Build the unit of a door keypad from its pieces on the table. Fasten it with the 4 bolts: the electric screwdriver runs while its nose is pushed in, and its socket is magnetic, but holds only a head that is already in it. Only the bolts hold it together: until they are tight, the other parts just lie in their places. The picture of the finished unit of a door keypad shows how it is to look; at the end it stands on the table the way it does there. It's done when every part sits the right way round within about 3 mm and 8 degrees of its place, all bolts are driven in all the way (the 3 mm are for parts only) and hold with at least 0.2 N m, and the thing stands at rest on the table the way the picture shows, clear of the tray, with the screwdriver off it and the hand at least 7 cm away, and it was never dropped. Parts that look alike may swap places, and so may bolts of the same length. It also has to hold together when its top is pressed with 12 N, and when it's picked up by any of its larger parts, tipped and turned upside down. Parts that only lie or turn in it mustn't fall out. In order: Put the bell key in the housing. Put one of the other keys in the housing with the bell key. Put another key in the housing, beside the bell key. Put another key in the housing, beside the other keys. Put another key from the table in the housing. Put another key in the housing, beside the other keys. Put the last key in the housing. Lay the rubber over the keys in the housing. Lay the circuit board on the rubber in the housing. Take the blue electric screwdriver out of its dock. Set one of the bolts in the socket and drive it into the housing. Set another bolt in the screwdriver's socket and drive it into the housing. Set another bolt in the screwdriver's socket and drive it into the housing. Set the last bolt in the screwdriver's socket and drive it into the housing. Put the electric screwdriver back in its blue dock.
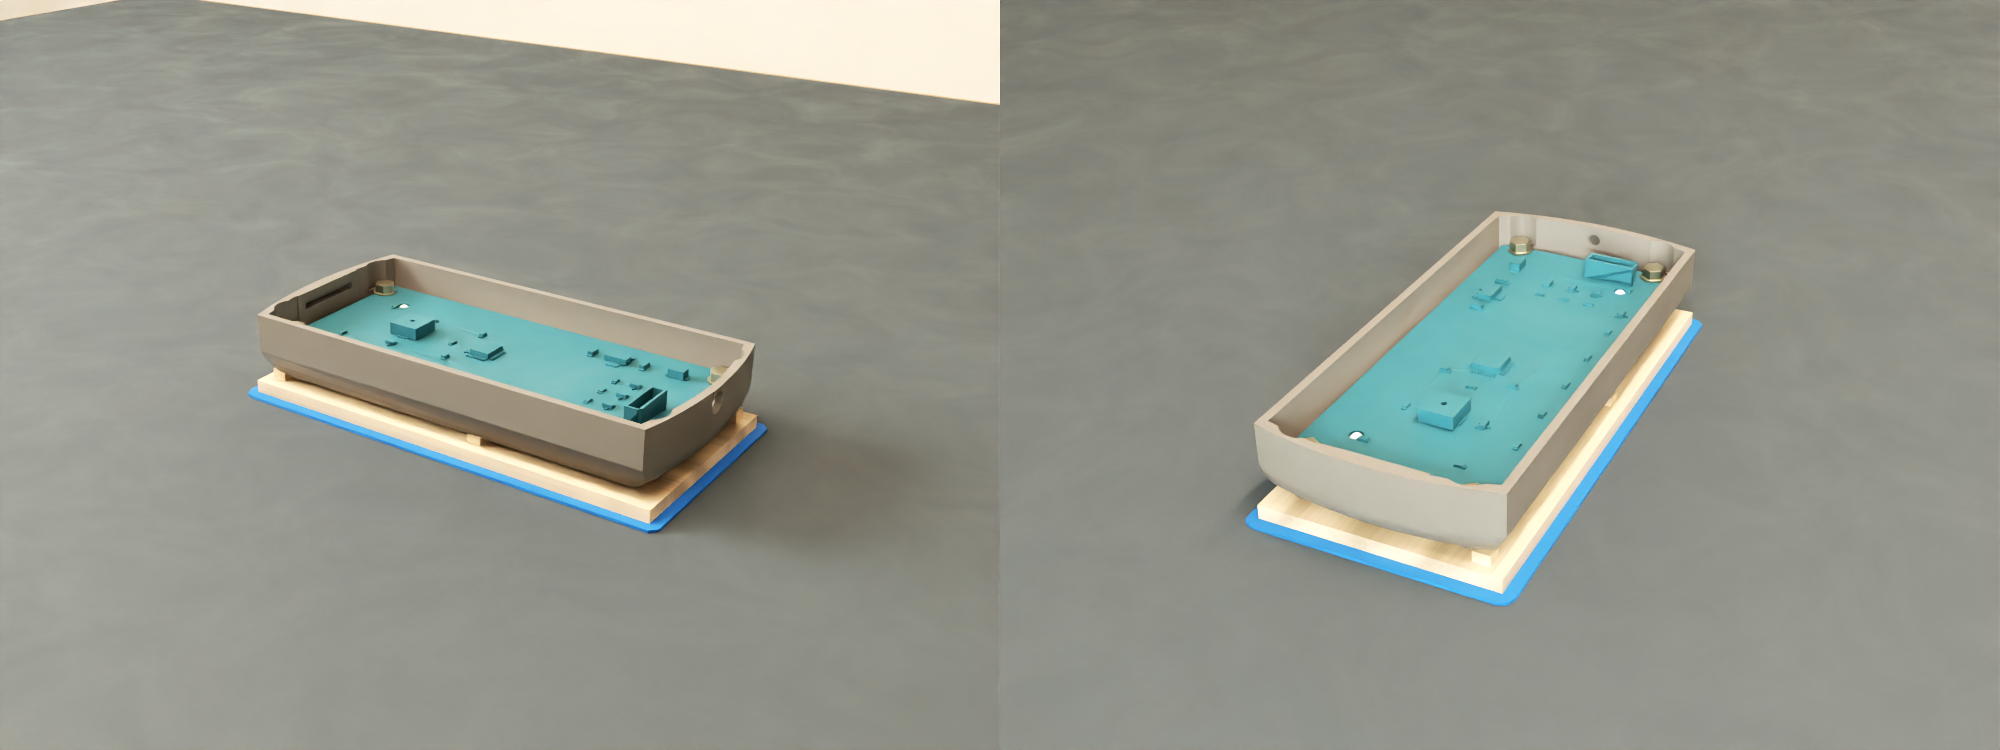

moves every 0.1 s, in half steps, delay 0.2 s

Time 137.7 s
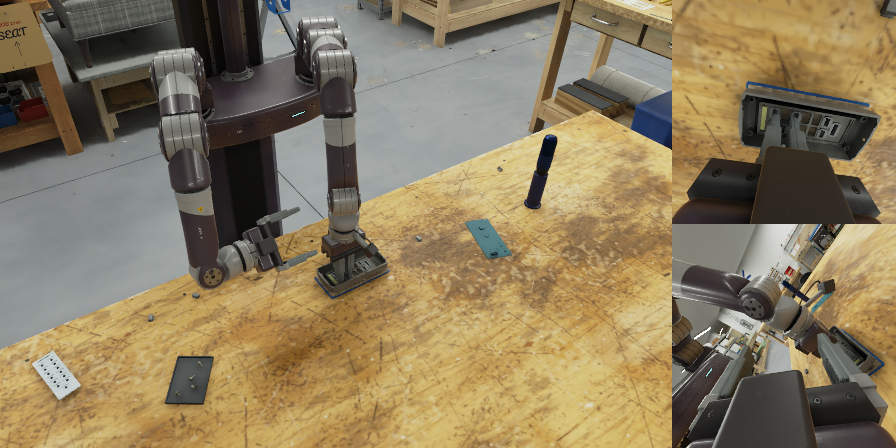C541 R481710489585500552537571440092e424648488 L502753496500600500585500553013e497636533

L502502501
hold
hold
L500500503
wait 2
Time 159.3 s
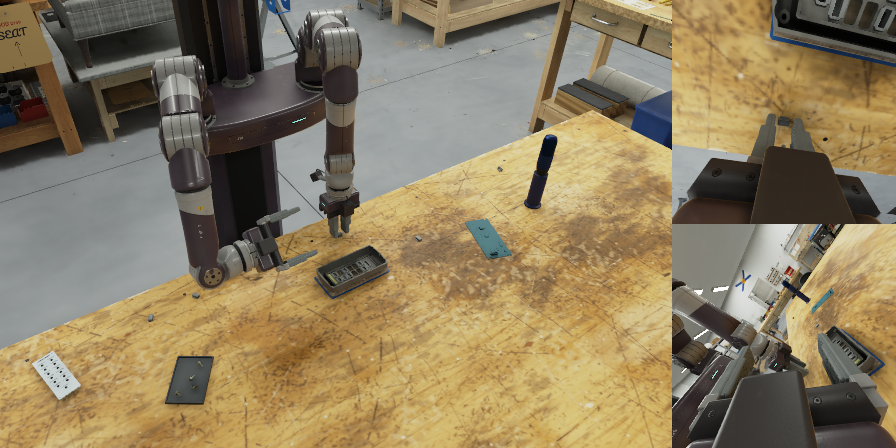C541 R481710489585500552537571440092e424649489 L500754537500600500415500447025e499627539

L500504503
L499504504500500500484
hold
L500500503
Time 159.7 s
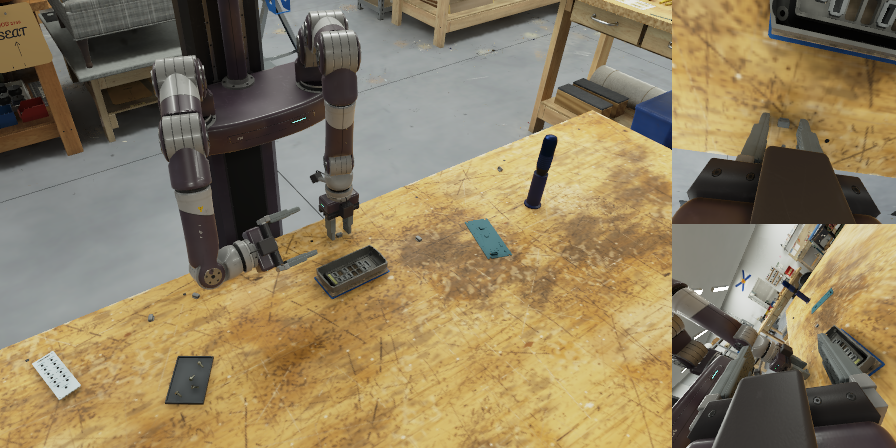C541 R481710489585500552537571440092e424649489 L500755537500600500415500448041e499628539

hold
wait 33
L500498503500500500475
hold
hold
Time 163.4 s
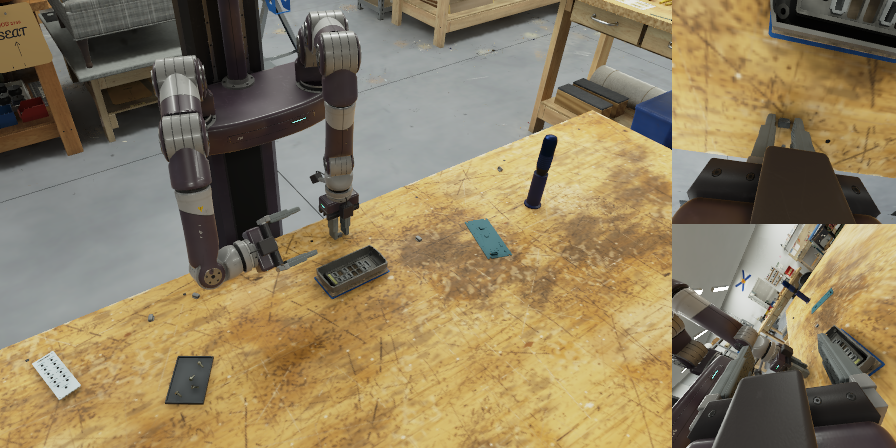C541 R481710489585500552537571440092e424649489 L500756538500600500415500448025e499629539

hold
L500496500
L502480497498502499500
L506464492496504499500
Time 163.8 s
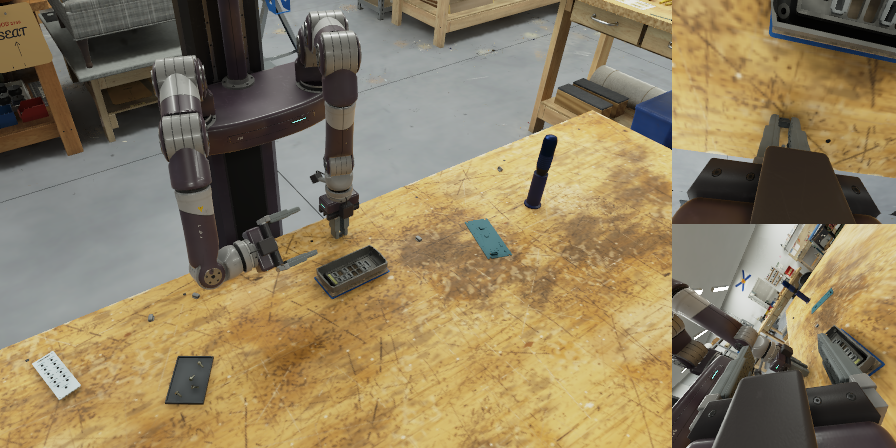C541 R481710489585500552537571440092e424649489 L500756538500600500415500448016e499629539

L514462478487510501500
L518470464480516500500
L522474452474520499500
L522472442472520497500
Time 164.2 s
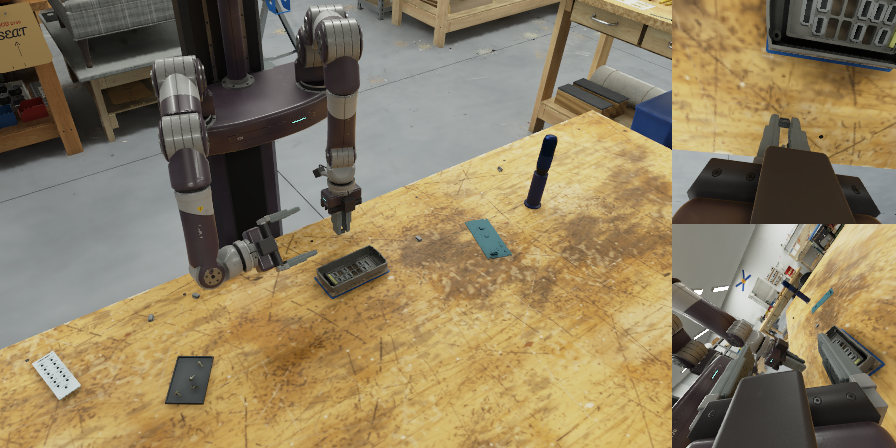C541 R481710489585500552537571440092e424649489 L501750535501600495413498451016e500623541

L511472439472520502500
L499472440473522507500
L487474449475524514500
R500498503502500501460 L479474458478524516500
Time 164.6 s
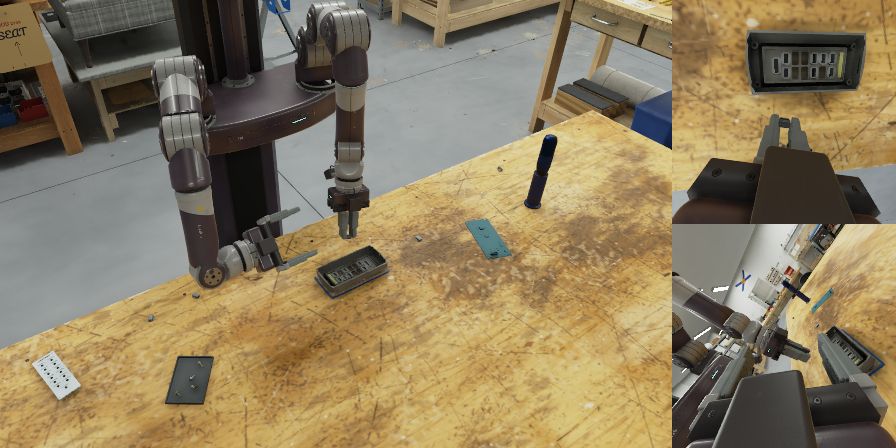C541 R481710489585500552537571440092e424649489 L505744521497596474406489468016e504619544

R500500507514500508460 L476474465477524518500
R500502510524500515460 L475474470479526519500
R501504513530500519465 L477472474479526519500
R501504513532500521500 L477472476477524518500
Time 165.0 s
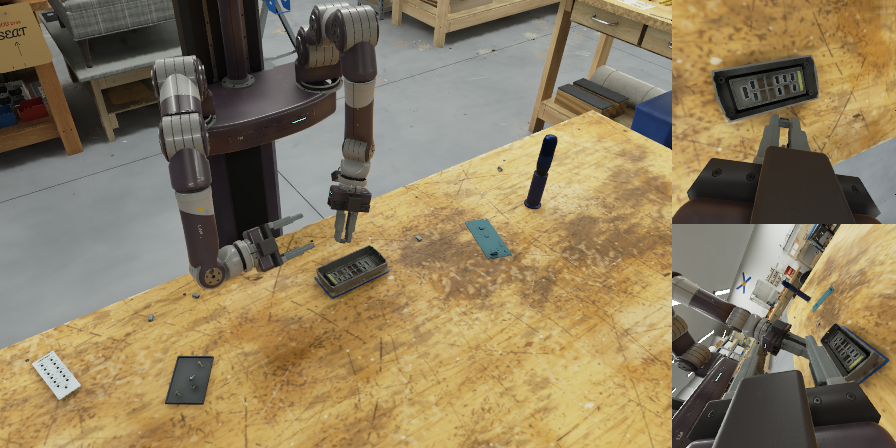C541 R481711490585500552535574443059e424649489 L501739512483591462404476485016e508618545

R501504513530500519500 L478472479477524518500
R501502513530500519500 L477474484477526518500
R501502513530500519500 L480474490477526518500
R499502512530500519500 L481472496477524518500
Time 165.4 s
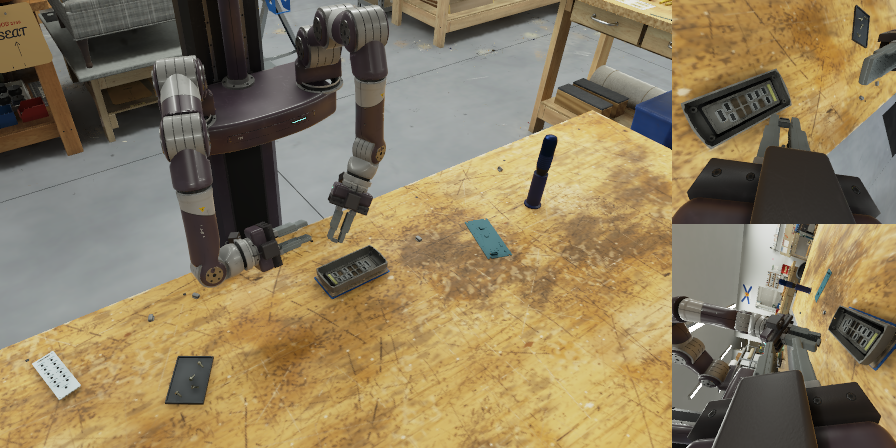C541 R481712492585500552523589462024e424649489 L496733507464581453407464508016e513618546

R499504512532500518500 L482472502479524519500
R501504513532500518500 L484474506477524518500
R502504511530498519500 L485476514477524518500
R502504511530498519500 L486476520477524518500
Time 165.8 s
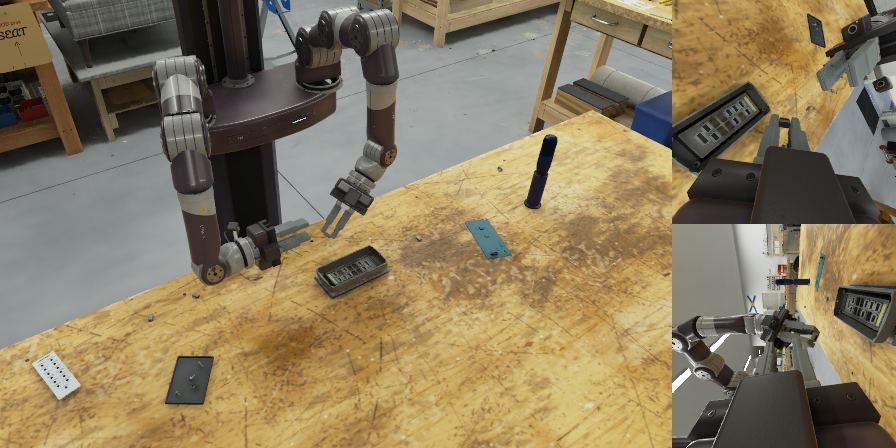C541 R481713494586500552509598484024e424649488 L492728505446567449416455531016e518621547

R502502511530500519500 L490476520474522519500
R505500513530500519500 L493476520473520517500
R512502518526500516500 L496478519473518517500
R519504526519500511500 L503478517472516519500
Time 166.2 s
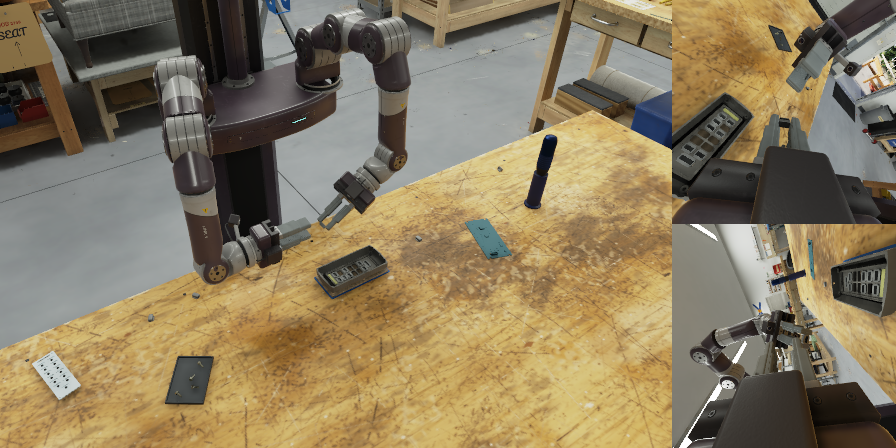C541 R481714496585500552495600508024e425649488 L489722508429550450429453553016e525626548

R534502532 L511480515470514518500
R550500533503500502500 L518482513470512518500
R548498529 L527484507468506517500
R535500523 L534486504467502518500
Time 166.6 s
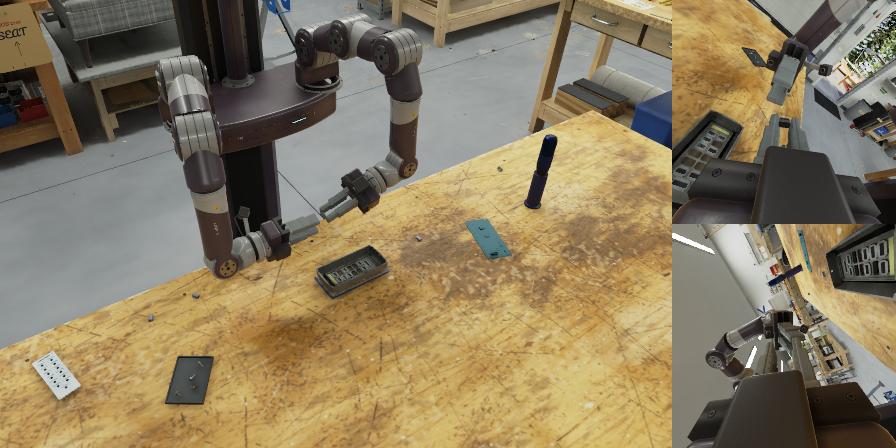C541 R487715502585500552486597522024e430649490 L491717512417527451444459572016e532633550

R518500513 L531488498468498517500
R504498505 L523488489470496515500
L500492483481496509500
L481496482
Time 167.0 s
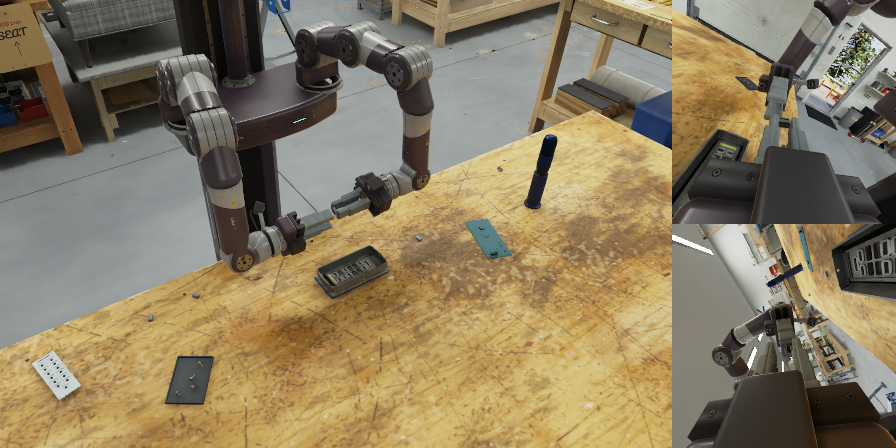C541 R494715506585501552485596522024e436649492 L497715512414505449449471581016e538643552

L482498487
L492498497500500500500
hold
hold
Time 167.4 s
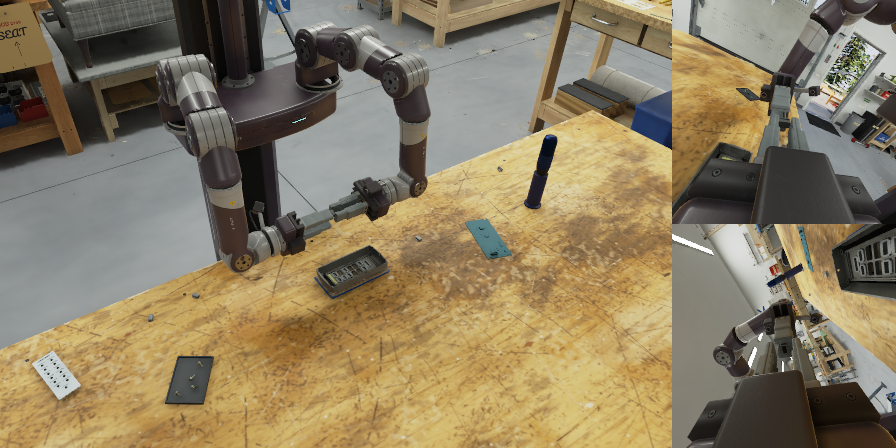C541 R494715505585500552486596522024e436648492 L495714509415500447449474582016e537647550

hold
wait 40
R500498503498500499493
R503498507
R506496509500500500500
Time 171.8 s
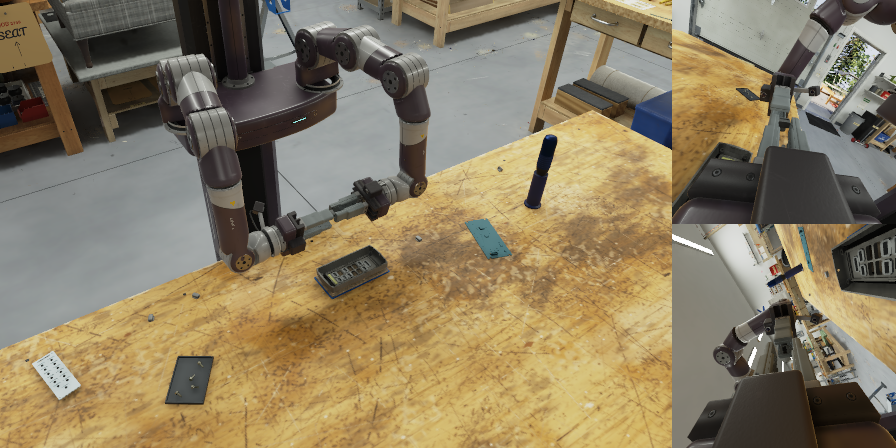C541 R494715505585500552486596522024e436648492 L495714509415500447449474582016e537647550

R506496509
R504496508
R505498506
R504498505
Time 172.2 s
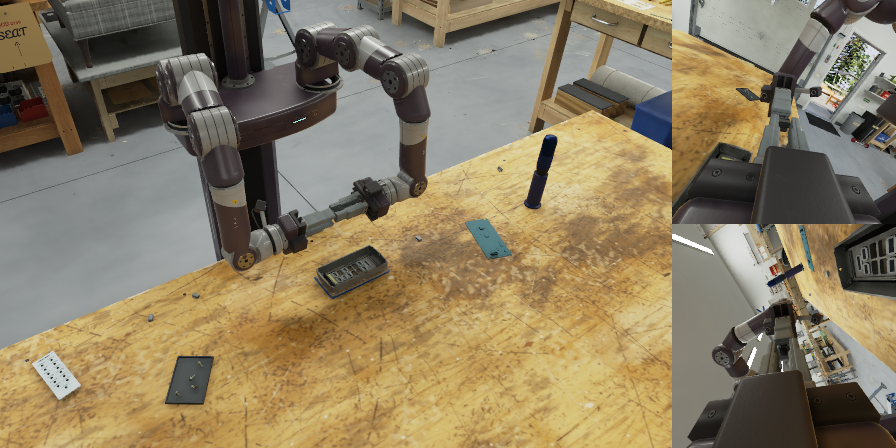C541 R495714507585500552486597522017e437648493 L495714509415500447449474582016e537647550

R504498505
R504498505
R499498502
hold
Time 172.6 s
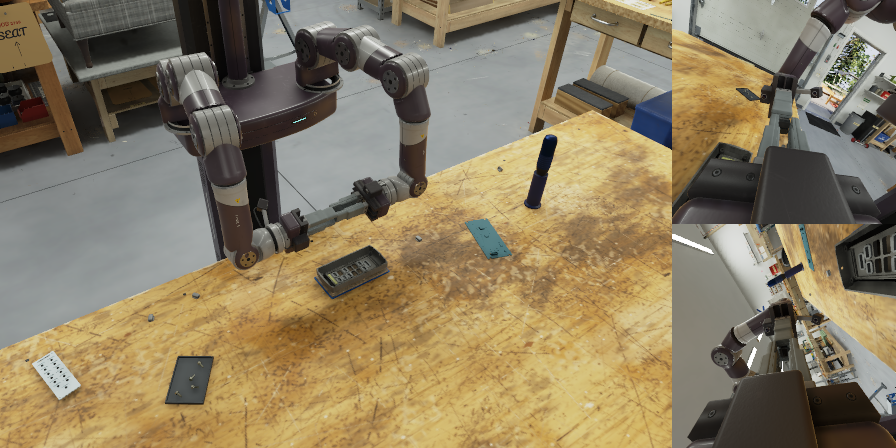C541 R496714507585500552486597522017e438648493 L495714509415500447449474582016e537647550

hold
hold
hold
hold
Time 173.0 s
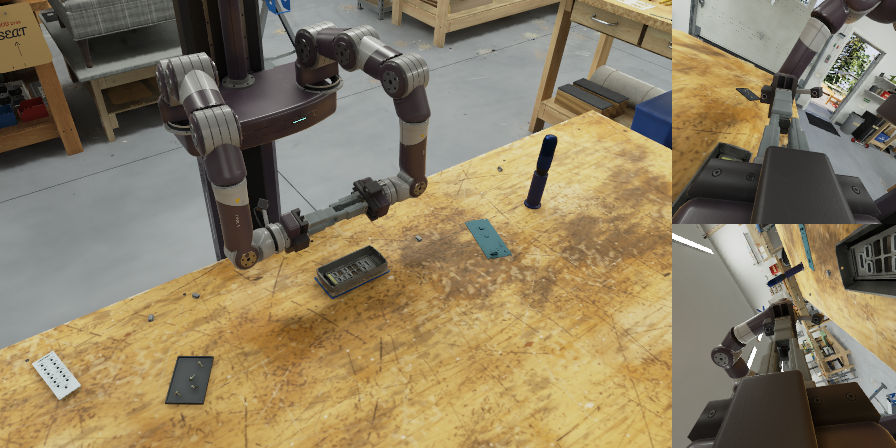C541 R496714508585500552486597522017e438648493 L495714509415500447449474582016e537647550

R499498502500500500483
hold
hold
hold
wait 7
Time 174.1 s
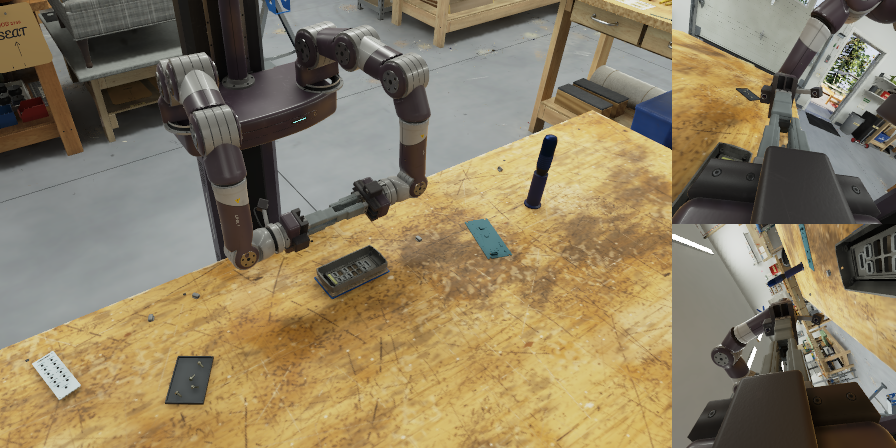C541 R496714508585500552486596522013e438648493 L495714509415500447449474582016e537647550

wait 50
L499498502500500500515
L499498502500500500514
hold
hold
R497500500 L502498504
R487500493496500502500 L516500512500500497500
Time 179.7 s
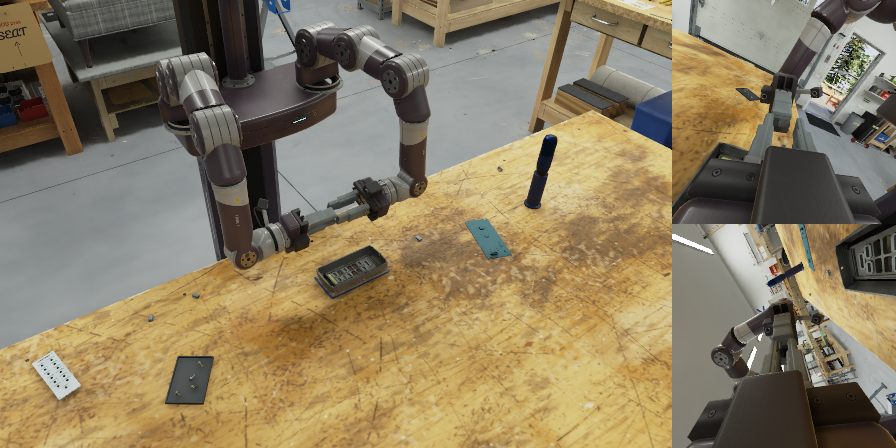C541 R496714508585500552486596522013e438648493 L495714509415500448449474582030e537647550

R479502488491500506500 L526504519502500494500
R489504495482498514500 L520508517506500482503
R507506505475498521500 L509510509507498470500
R520508507469502522500 L503510502508496464496
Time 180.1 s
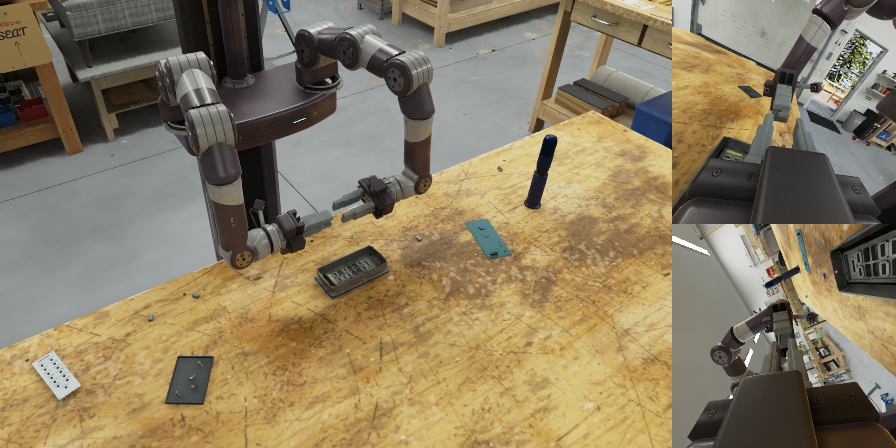C541 R493715506585505552483597518013e436646493 L499715511415503447448475582030e539646552

R523510502469506522500 L502510501508494464500
R527510493469508522500 L500508500507492466500
R528510481468510521500 L503510500507490466500
R528510471469514519500 L513512495507490466500
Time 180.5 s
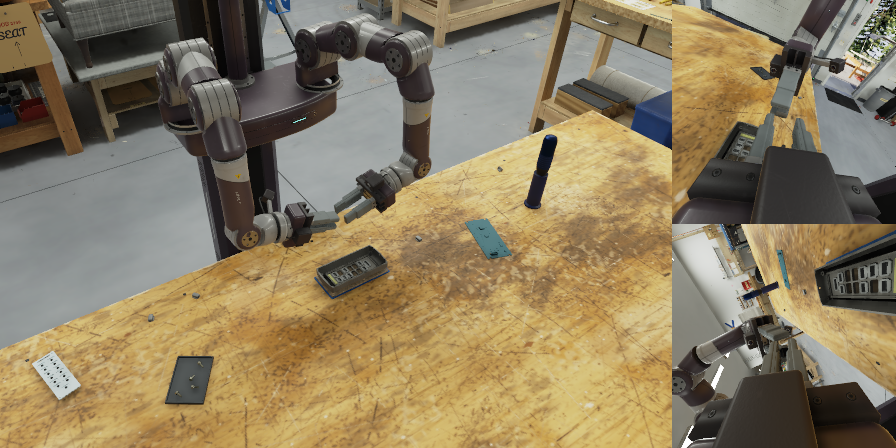C541 R498717506583530547467594498013e439635496 L500718511421527445440484578029e538636554

R526510467470516515500 L523514492507490466500
R524510463470516515500 L530516489507488466500
R520510458470518515500 L534516490506488465500
R518510454468518514500 L540516492506488465500
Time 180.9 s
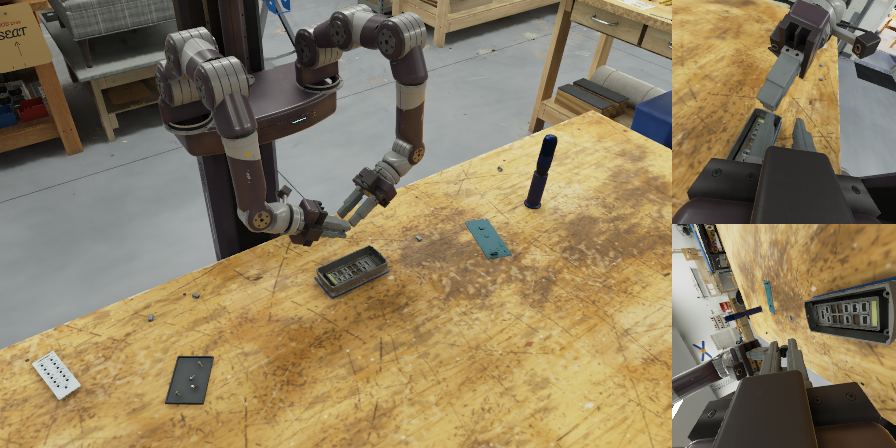C541 R503719501582548532456588483013e443627502 L503720510433546442432495574029e534626555

R517510453468518514500 L543516494507488466500
R514510453470518515500 L547516497507488466500
R509510453468518517500 L550518499510490465500
R505510449468516517500 L550518502513490465500
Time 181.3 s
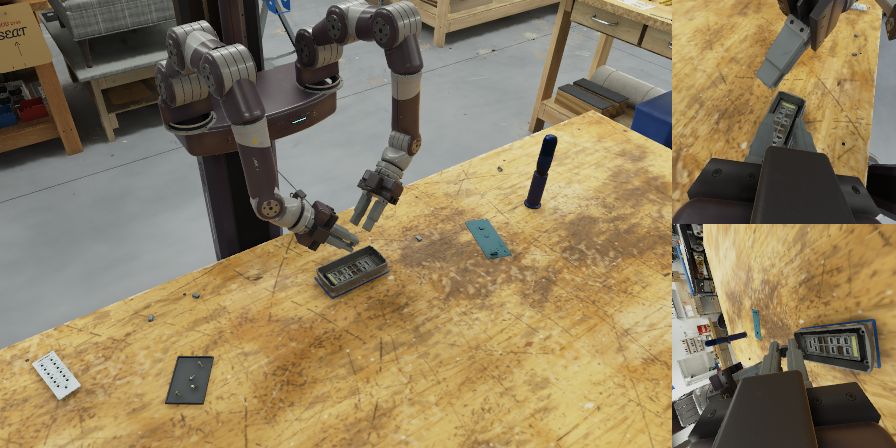C541 R508722491579561510444577470013e446623507 L512724508452563439427509567029e531620556

R502512450470516518500 L550518506513492465500
R495516455472516522500 L551518515514494466500
R492514460474514526500 L549518521516494467500
R489514467481510530500 L545518530519496470500
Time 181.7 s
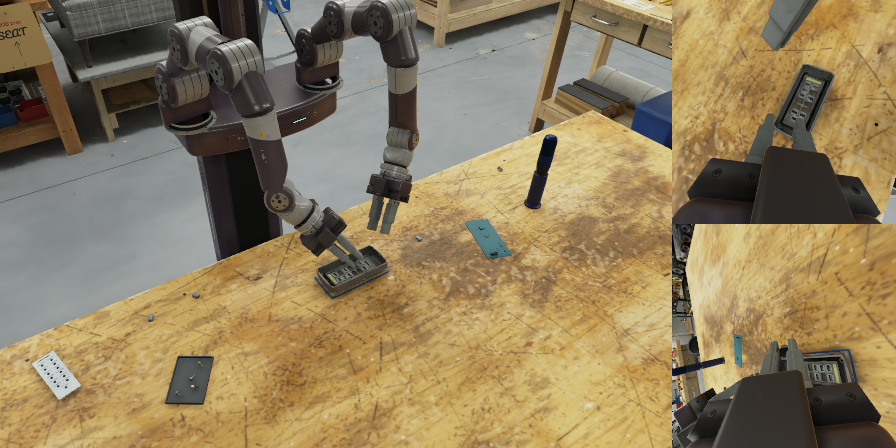C541 R509725480570570487431562461013e449622511 L523728508474577442426523564029e528616556

R485514477486506534500 L540518536521498471500
R486514492492502536500 L539520542524498470500
R490514510498500538500 L534520549525498471500
R497516528503498534500 L525518555526498477500
